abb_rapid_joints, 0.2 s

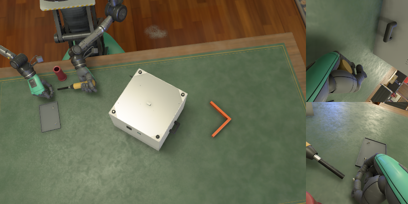R joints 50 60 -73 112 35 -37 72, 478 -132 13, -2 40 -91, 100 5 0, 0, tips 18 41 105, 19 54 107, 7 44 66, -10 42 59, -22 41 53. L joints 13 8 -42 103 134 66 41, 545 74 89, 99 0 17, -16 -35 92, 0, tips 36 -63 103, 20 -36 70, 5 -34 69, -10 -33 63, -22 -32 59. Torso joints 244. Base. Camera 1094 309 1296, -36 5 -93, 14 99 0
T_ROB_R: MoveAbsJ [49.6,60.5,-73.3,111.9,35.0,-36.6,71.7], vmax, fine, tool0;
T_ROB_R: g_MoveTo 0.0;
T_ROB_R: Set_thumb [17.5,40.7,105.2];
T_ROB_R: Set_index [19.0,53.7,107.0];
T_ROB_R: Set_middle [6.8,43.8,66.1];
T_ROB_R: Set_ring [-10.5,41.7,58.6];
T_ROB_R: Set_little [-21.9,40.5,53.2];
T_ROB_L: MoveAbsJ [12.5,8.2,-41.5,102.6,133.6,65.9,41.0], vmax, fine, tool0;
T_ROB_L: g_MoveTo 0.0;
T_ROB_L: Set_thumb [35.9,-63.1,102.5];
T_ROB_L: Set_index [19.8,-35.6,70.0];
T_ROB_L: Set_middle [5.2,-34.5,69.5];
T_ROB_L: Set_ring [-9.6,-33.1,62.6];
T_ROB_L: Set_little [-21.8,-31.9,59.3];
Set_torso [243.9];
Set_base [0.0,0.0,0.0];

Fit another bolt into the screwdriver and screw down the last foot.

T_ROB_R: MoveAbsJ [44.4,59.5,-70.8,114.3,24.0,-40.9,83.8], vmax, fine, tool0;
T_ROB_R: Set_thumb [17.7,42.1,104.9];
T_ROB_R: Set_index [19.0,52.2,106.3];
T_ROB_R: Set_middle [6.7,43.8,66.3];
T_ROB_R: Set_ring [-9.8,41.3,58.1];
T_ROB_R: Set_little [-21.0,40.6,53.0];
T_ROB_L: MoveAbsJ [13.9,9.0,-43.4,100.9,134.3,66.5,43.4], vmax, fine, tool0;
T_ROB_L: Set_thumb [34.6,-65.2,101.5];
T_ROB_L: Set_index [21.5,-43.6,56.9];
T_ROB_L: Set_middle [5.0,-45.4,60.4];
T_ROB_L: Set_ring [-10.1,-42.0,55.5];
T_ROB_L: Set_little [-21.3,-40.1,49.3];
Set_base [0.1,0.0,0.0];
